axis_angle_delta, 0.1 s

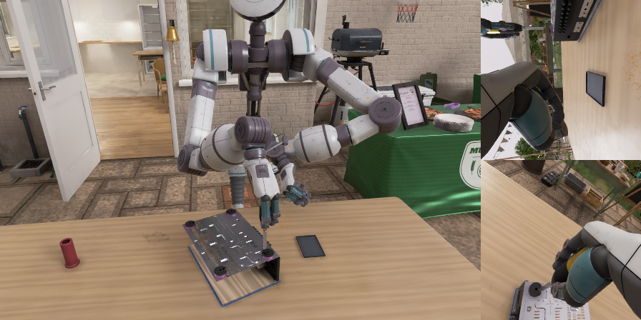R 743 -92 254, -5 2 -100, 100 0 -5, 24, tips 21 34 152, 34 77 154, 8 80 154. L 489 131 120, 50 68 -53, -84 52 -13, 0, tips 25 -51 132, 28 -66 134, 8 -55 84. Base. Camera 1485 -258 782, -90 11 -42, 13 99 -1

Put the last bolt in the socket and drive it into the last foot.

right position: -1.0 0.9 0.9; rotation: 0.06 0.22 0.97 3.5; gripper: 0.9; thumb: 0.3 3.2 -1.2; index: -0.3 -1.3 -0.4; middle: 0.0 -1.6 -0.6
left position: -0.6 0.0 0.2; rotation: 0.78 -0.62 0.08 4.6; thumb: 0.0 -0.2 -0.1; index: 0.0 0.1 0.0; middle: 0.0 0.0 0.0
base: 0.0 0.0 0.0
